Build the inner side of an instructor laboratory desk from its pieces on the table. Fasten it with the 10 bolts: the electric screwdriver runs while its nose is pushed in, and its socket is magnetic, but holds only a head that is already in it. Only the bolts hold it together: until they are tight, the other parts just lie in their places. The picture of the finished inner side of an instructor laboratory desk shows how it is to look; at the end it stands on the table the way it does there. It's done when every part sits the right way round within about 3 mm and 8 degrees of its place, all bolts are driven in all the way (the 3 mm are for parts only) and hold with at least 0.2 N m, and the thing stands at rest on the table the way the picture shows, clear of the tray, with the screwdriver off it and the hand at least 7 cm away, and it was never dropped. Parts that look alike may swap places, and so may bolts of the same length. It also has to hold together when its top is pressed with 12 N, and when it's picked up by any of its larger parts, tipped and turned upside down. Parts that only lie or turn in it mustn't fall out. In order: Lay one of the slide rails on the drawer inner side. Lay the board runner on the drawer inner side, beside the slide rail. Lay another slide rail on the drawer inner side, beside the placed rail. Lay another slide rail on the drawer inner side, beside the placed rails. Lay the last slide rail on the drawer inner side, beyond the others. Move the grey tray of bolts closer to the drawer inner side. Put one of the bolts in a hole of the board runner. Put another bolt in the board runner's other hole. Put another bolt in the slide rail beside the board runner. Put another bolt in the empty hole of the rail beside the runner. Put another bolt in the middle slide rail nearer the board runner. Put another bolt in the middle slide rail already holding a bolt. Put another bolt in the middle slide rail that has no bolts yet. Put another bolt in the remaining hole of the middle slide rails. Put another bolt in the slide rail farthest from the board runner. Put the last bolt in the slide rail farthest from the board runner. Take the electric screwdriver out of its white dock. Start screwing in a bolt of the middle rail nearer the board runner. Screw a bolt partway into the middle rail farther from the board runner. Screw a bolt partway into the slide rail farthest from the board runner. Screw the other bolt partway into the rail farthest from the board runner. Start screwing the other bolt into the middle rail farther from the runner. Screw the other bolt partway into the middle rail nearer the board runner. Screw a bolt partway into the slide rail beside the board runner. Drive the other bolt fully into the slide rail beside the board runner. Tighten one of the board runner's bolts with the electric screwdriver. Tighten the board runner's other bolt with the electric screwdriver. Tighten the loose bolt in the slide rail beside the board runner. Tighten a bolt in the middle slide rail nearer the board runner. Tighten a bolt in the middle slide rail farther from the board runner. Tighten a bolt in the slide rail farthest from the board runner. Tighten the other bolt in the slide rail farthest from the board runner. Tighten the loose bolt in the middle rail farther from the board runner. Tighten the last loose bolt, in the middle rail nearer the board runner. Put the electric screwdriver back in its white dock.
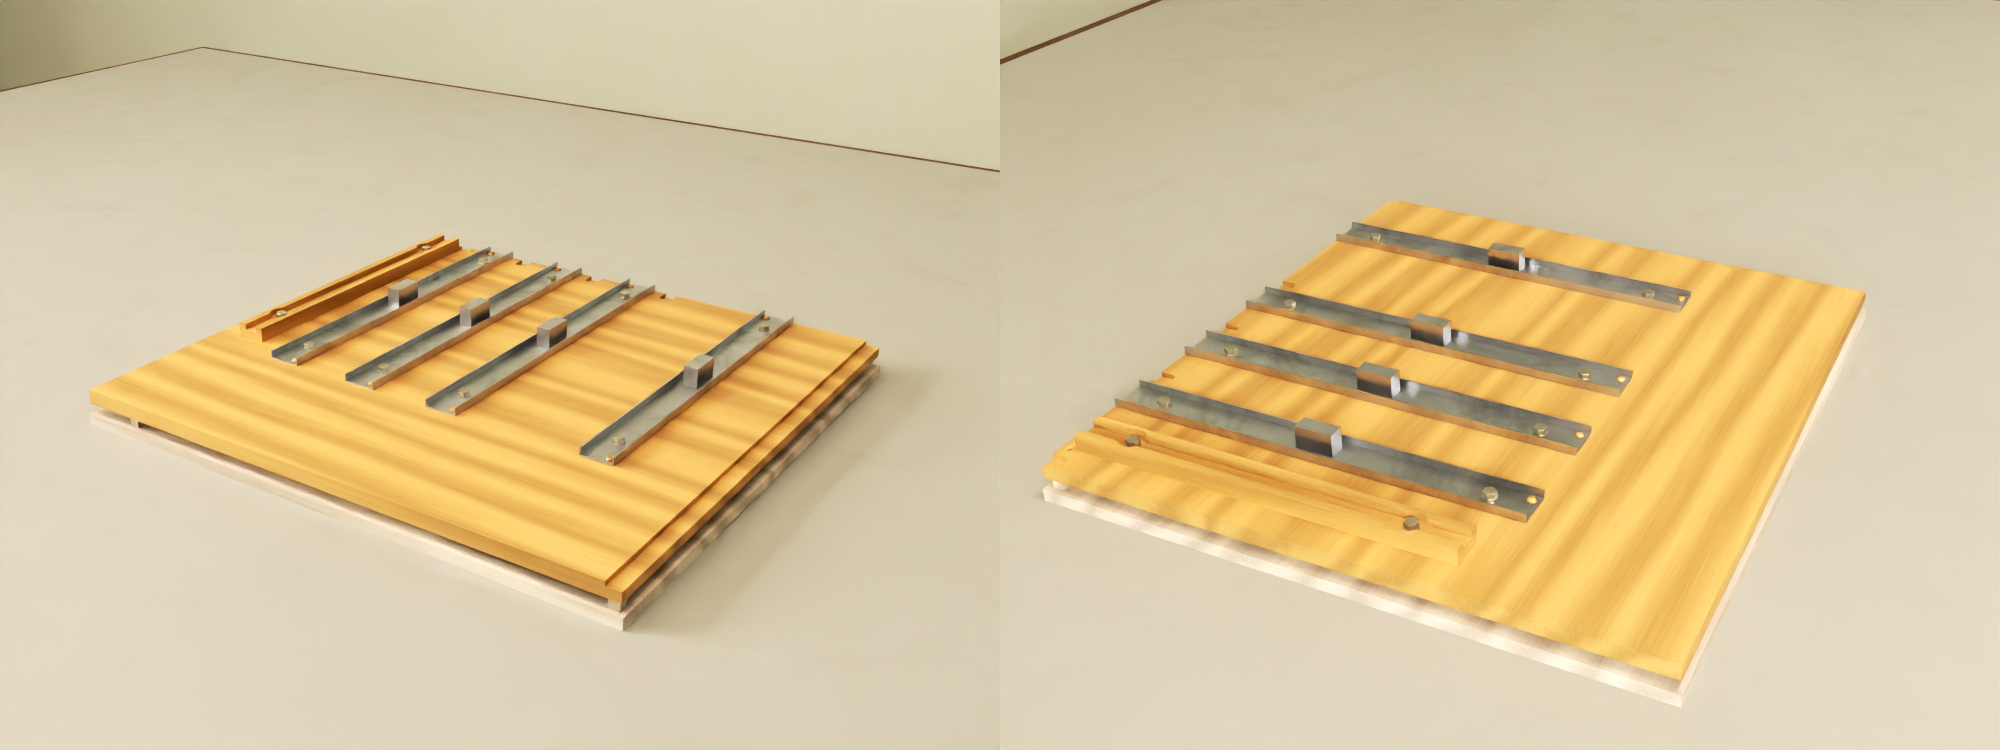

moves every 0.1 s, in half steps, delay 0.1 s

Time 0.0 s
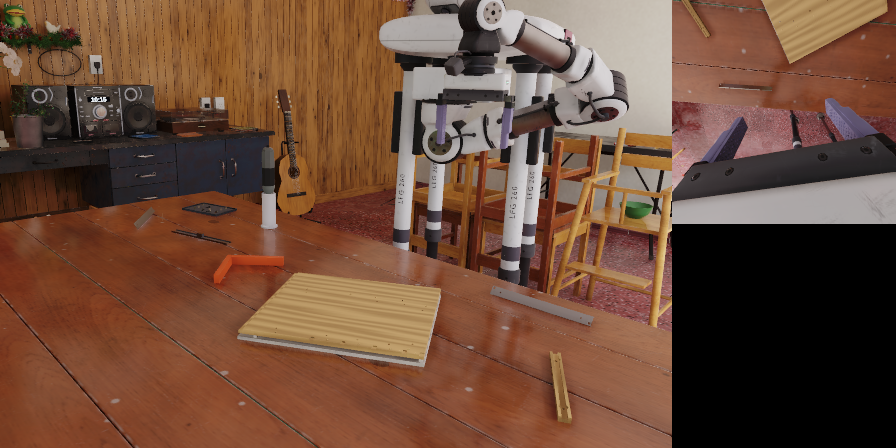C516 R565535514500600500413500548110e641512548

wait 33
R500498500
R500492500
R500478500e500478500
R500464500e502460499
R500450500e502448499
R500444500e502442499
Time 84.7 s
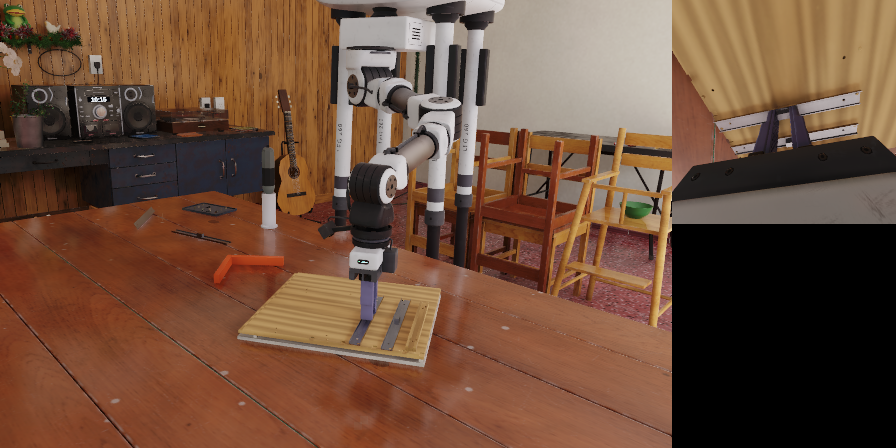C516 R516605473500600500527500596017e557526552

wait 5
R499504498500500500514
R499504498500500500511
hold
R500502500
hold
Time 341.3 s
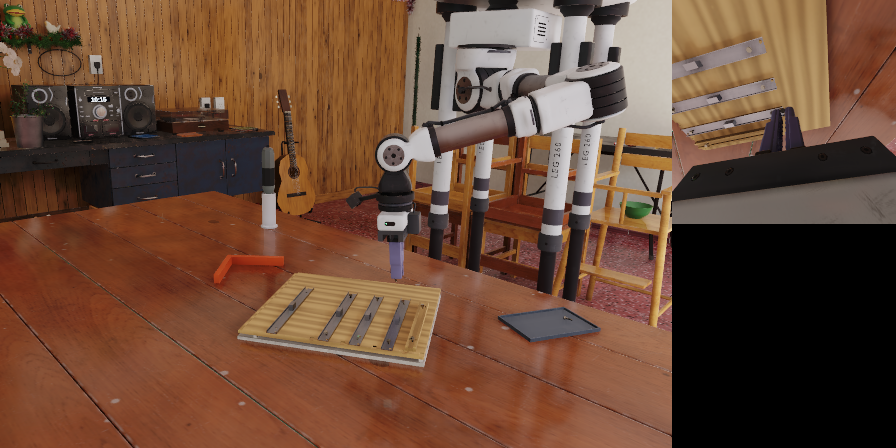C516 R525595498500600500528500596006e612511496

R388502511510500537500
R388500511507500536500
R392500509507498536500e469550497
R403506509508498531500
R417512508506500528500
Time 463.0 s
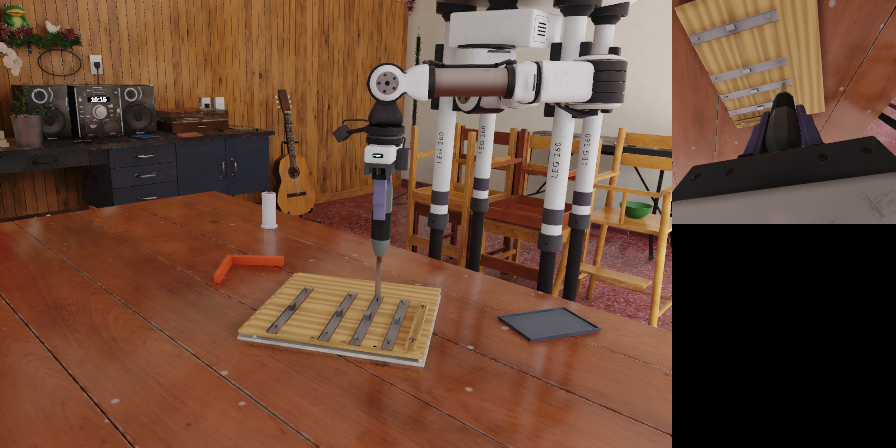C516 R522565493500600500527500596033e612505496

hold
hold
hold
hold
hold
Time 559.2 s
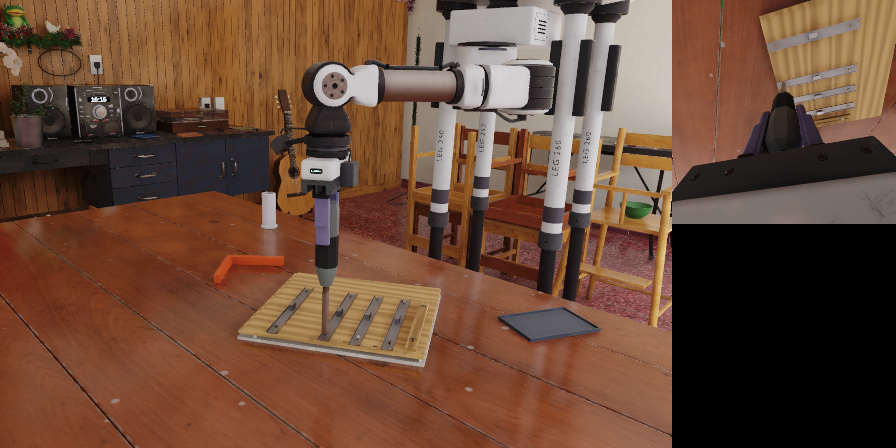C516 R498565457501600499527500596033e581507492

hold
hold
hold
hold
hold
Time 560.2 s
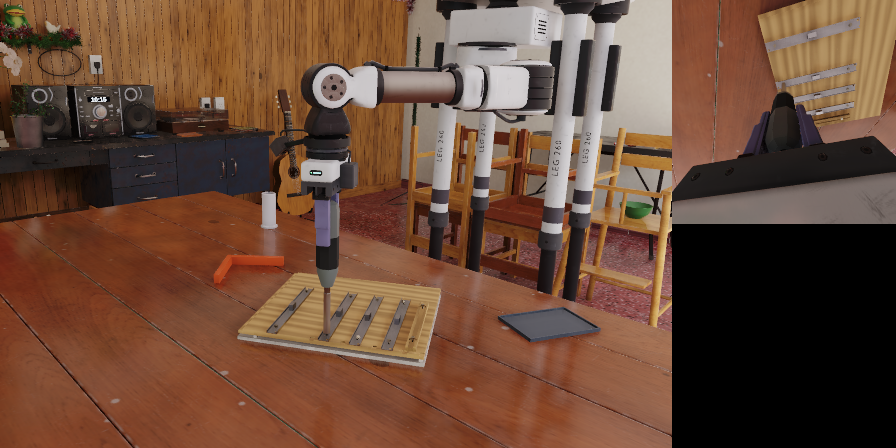C516 R498566457501600500527500596033e580507492

hold
hold
hold
hold
hold
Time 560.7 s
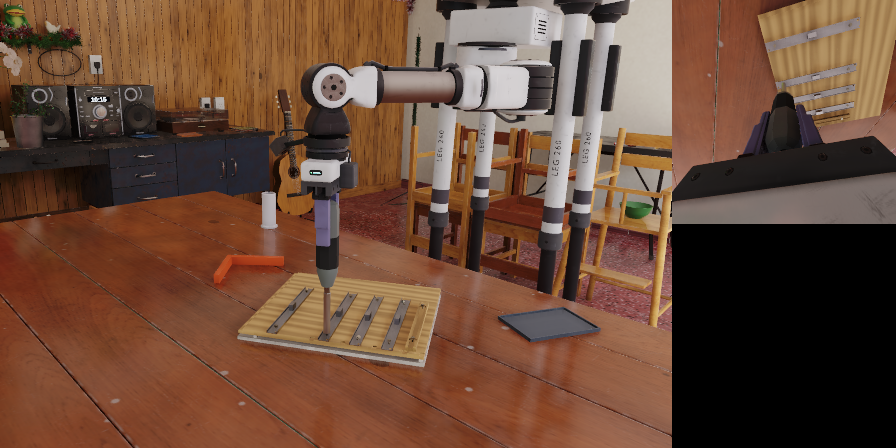C516 R498566457502600500527500596033e580507492

hold
hold
hold
hold
hold
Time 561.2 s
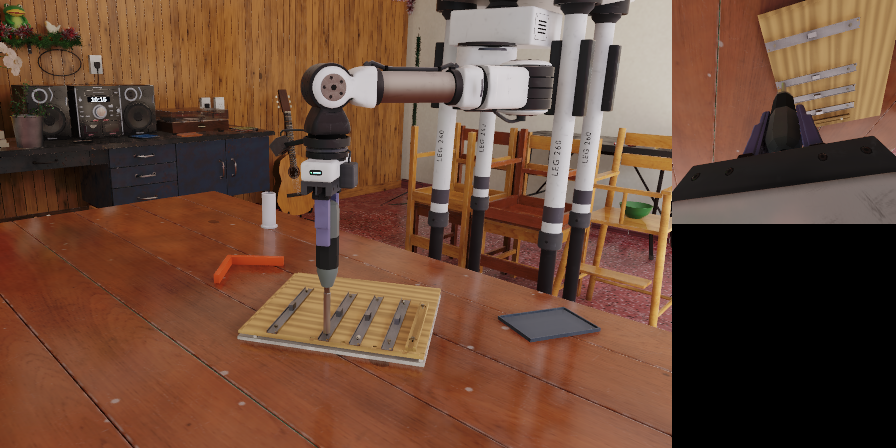C516 R498566457502600500527500596033e580507492

hold
hold
hold
hold
hold
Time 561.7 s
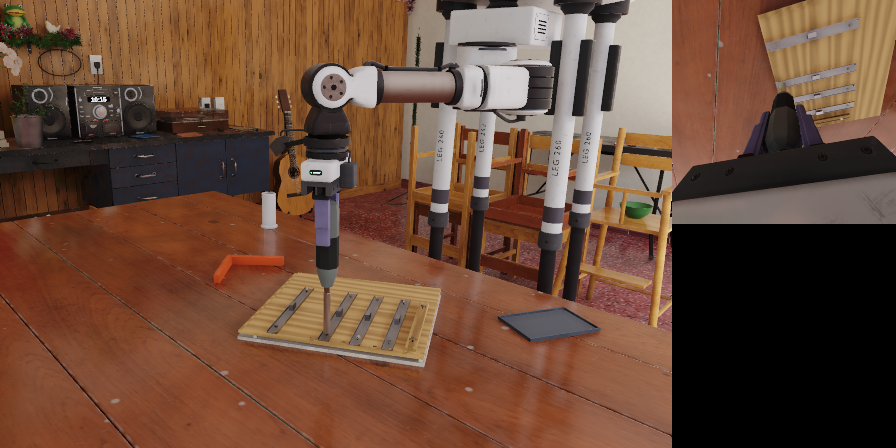C516 R498566457502600500527500596033e580507492

hold
hold
hold
hold
hold
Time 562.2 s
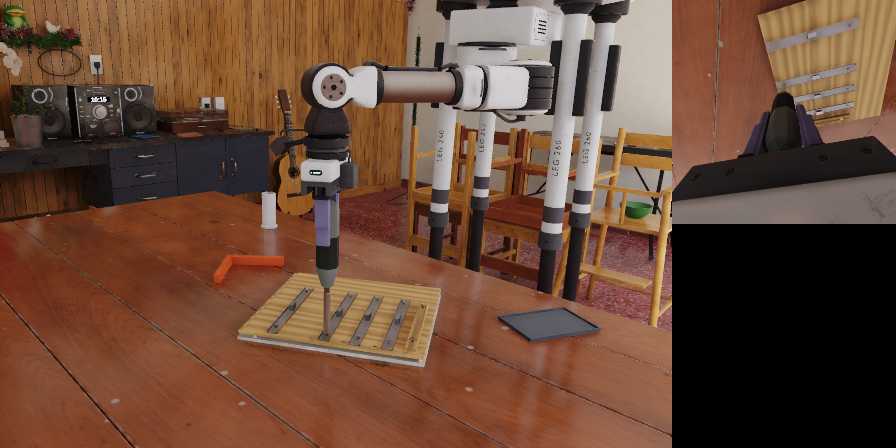C516 R498566457502600500527500596033e580507492

hold
hold
hold
hold
hold
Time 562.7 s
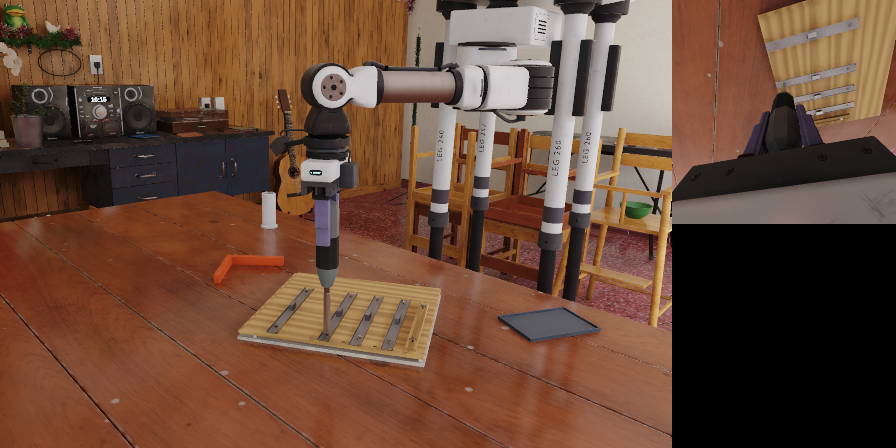C516 R498566457502600500527500596033e580507492

hold
hold
hold
hold
hold
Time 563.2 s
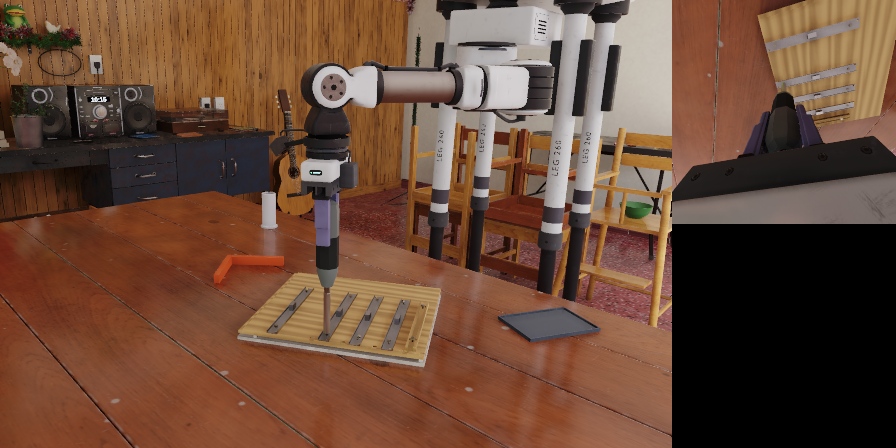C516 R498566457502600500527500596033e580507492

hold
hold
hold
hold
hold
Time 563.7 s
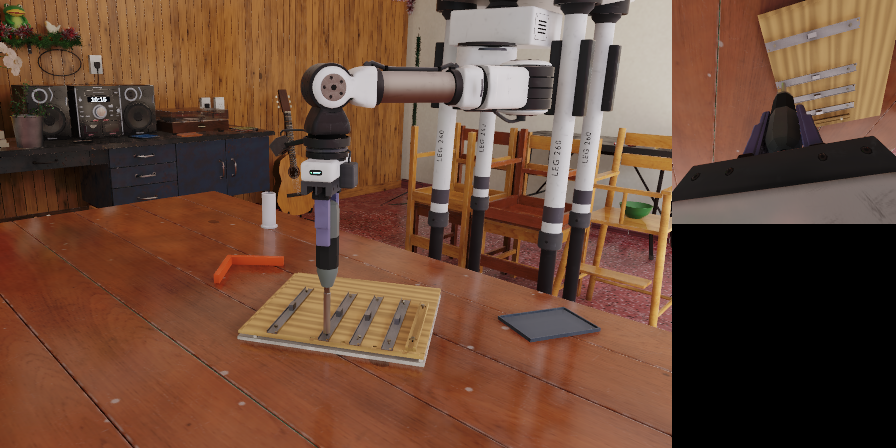C516 R498566457502600500527500596033e580507492

hold
hold
hold
hold
hold
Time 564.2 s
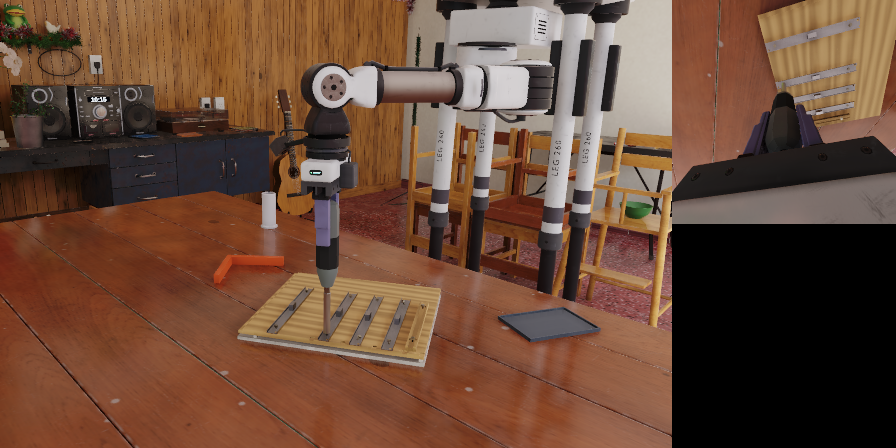C516 R498566457502600500527500596033e580507492

hold
hold
hold
hold
hold
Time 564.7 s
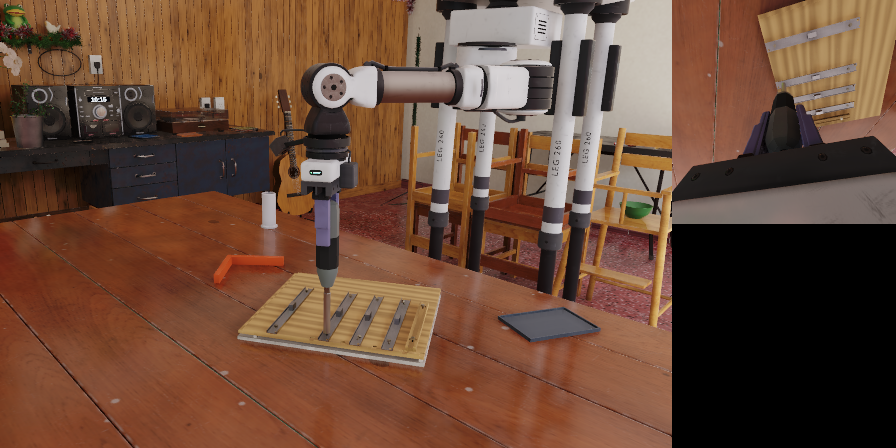C516 R498566457502600500527500596033e580507492

hold
hold
hold
hold
hold
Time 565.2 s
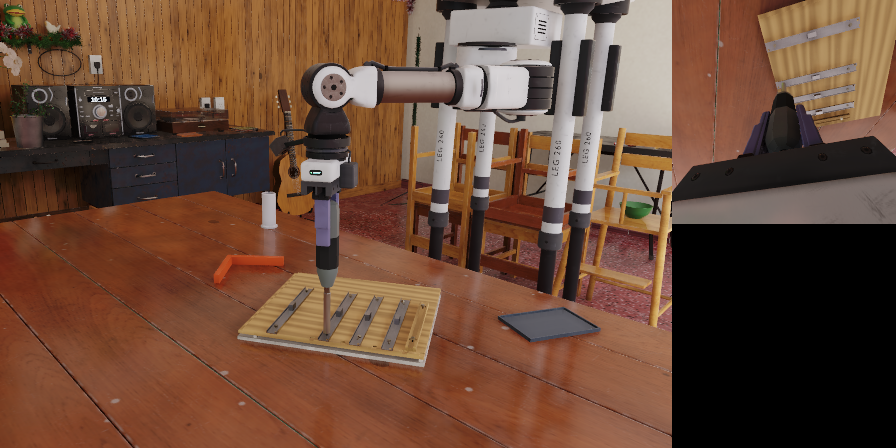C516 R498566457502600500527500596033e580507492

hold
hold
hold
hold
hold
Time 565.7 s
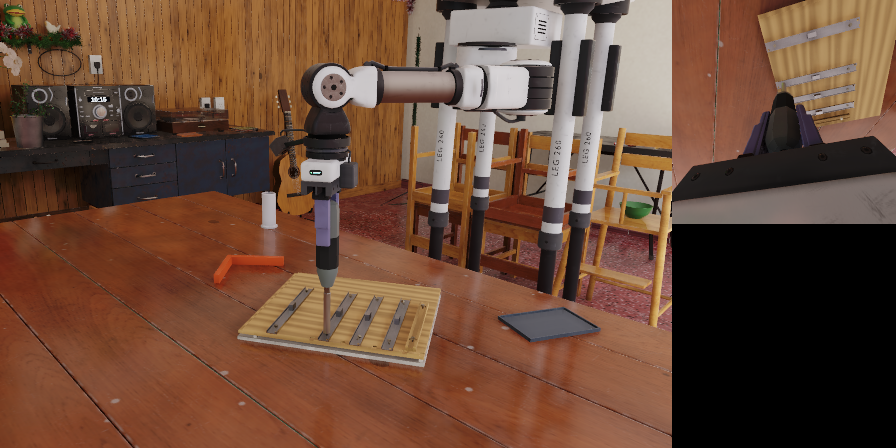C516 R498566457502600500527500596033e580507492

hold
hold
hold
hold
hold
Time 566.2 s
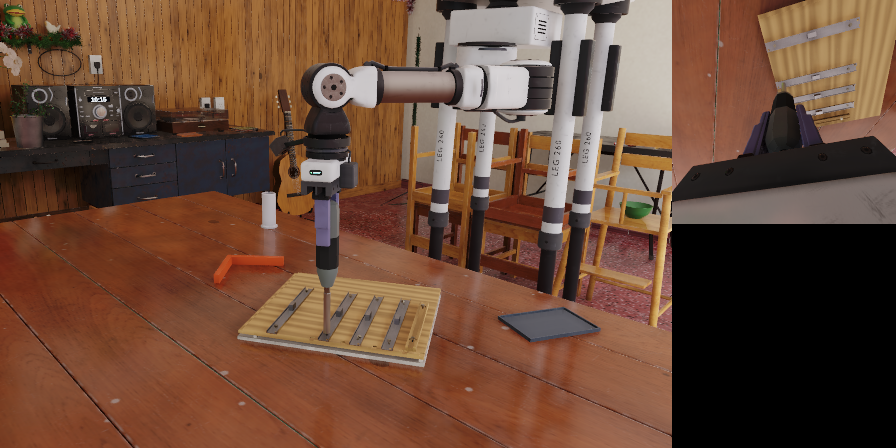C516 R498566457502600500527500596033e580507492

hold
hold
hold
hold
hold
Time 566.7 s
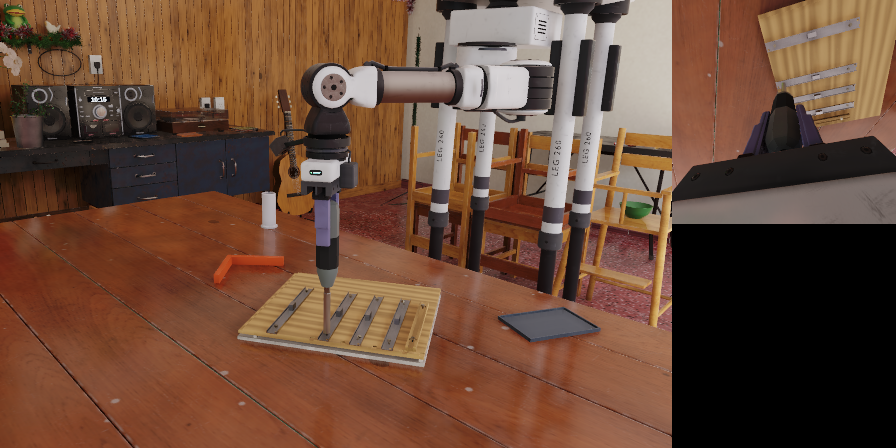C516 R498566457502600500527500596033e580507492

hold
hold
hold
hold
hold
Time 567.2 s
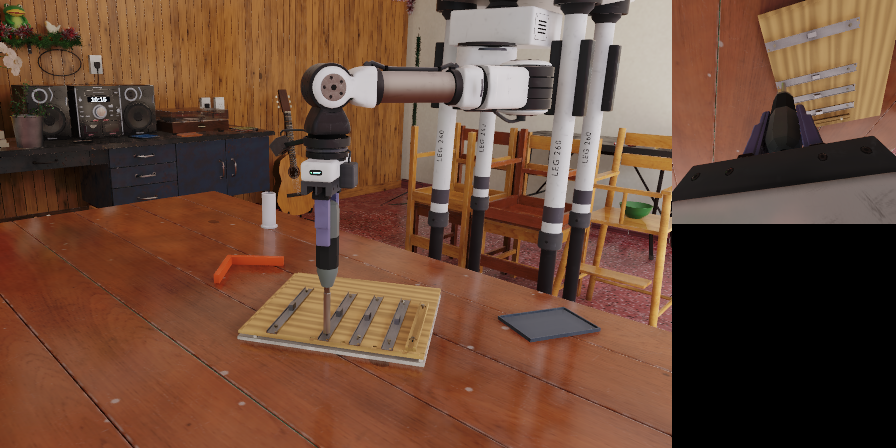C516 R498566457502600500527500596033e580507492

hold
hold
hold
hold
hold
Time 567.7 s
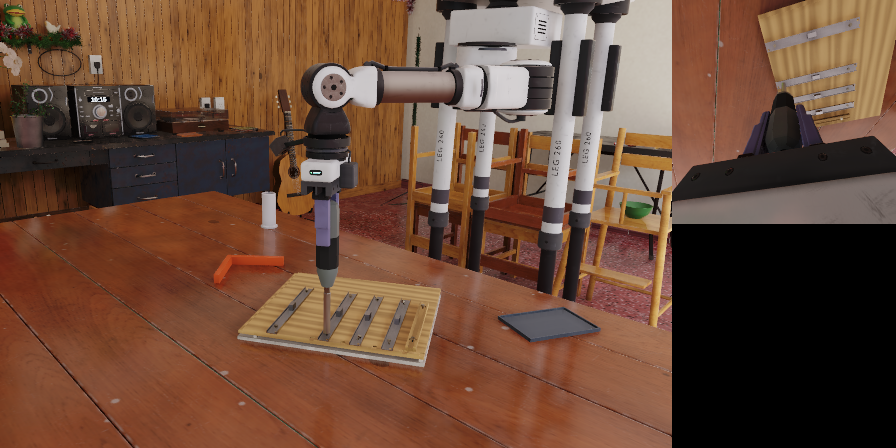C516 R498566457502600500527500596033e580507492

hold
hold
hold
hold
R500506500
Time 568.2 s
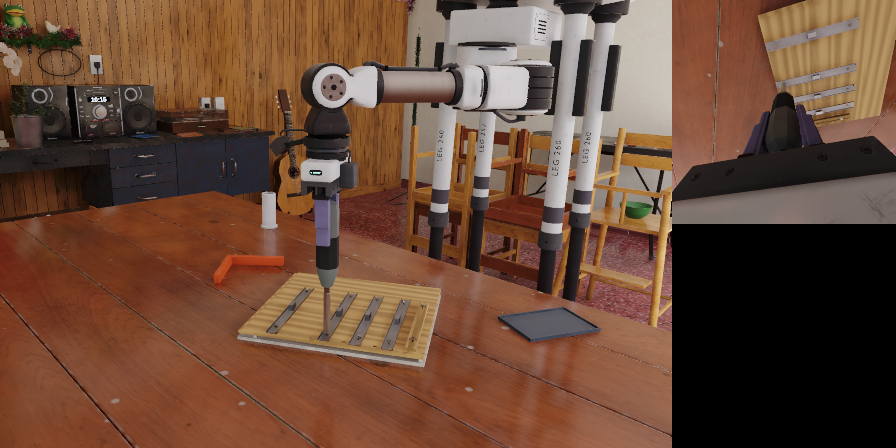C516 R498566457502600500527500596033e580507492

hold
hold
R500506500
hold
hold
